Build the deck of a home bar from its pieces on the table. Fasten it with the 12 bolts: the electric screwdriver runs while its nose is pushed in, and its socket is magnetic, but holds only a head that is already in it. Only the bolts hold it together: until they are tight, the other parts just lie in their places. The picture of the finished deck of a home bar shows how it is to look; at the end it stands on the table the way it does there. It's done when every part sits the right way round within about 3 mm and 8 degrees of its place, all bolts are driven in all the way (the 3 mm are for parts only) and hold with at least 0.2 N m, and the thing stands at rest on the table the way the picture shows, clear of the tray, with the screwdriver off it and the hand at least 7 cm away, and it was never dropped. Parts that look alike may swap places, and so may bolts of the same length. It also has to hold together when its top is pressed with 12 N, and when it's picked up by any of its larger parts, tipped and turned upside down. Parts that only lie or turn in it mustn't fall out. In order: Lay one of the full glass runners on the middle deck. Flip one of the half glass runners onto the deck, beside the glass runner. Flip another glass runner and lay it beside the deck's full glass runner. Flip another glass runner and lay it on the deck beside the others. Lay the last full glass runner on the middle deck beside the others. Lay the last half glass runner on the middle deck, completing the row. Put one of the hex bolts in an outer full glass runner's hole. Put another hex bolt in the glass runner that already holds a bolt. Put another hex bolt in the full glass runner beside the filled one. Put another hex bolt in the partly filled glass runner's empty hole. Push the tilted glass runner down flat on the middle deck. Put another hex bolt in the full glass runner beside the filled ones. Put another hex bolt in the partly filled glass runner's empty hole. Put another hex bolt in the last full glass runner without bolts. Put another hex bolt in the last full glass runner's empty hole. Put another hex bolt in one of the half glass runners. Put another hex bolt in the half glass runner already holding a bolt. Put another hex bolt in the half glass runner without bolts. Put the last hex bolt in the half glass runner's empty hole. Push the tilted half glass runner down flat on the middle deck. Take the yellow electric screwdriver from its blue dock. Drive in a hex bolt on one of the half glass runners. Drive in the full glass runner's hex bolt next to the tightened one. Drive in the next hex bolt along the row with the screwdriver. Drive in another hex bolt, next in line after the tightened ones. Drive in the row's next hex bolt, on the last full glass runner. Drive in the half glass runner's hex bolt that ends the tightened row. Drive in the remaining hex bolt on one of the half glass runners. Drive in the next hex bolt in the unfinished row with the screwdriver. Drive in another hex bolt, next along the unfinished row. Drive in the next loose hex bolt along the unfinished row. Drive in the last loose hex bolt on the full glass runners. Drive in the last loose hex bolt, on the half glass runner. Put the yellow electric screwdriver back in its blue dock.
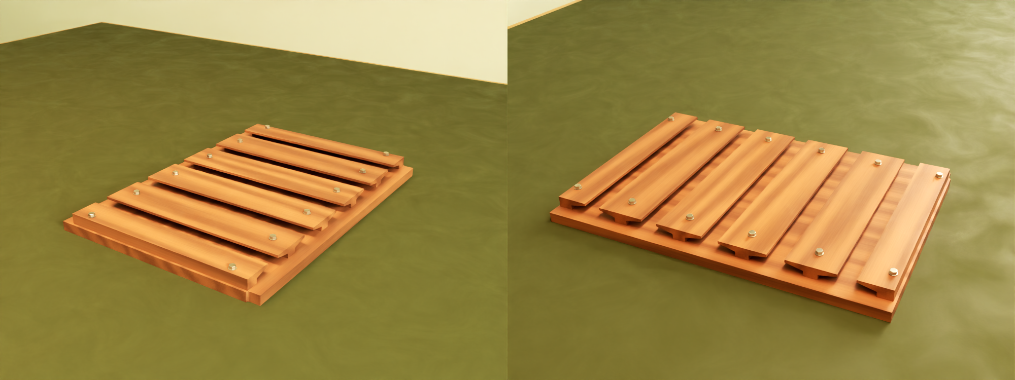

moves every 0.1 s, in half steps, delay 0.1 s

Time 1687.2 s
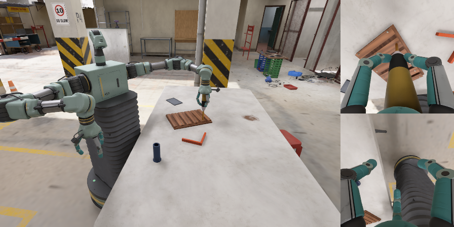C527 R413630414500600501426499568096t500444647i548528647m451528647e344573406 L564634547503600497525497403030t500524645i517488646m480487646e516571601

hold
hold
hold
hold
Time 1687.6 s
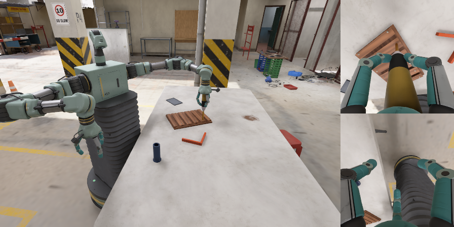C527 R413630414500600501426499568096t500444647i548528647m451528647e344573406 L564634547503600497525497403030t500524645i517488646m480487646e516571601

hold
hold
hold
L498520502
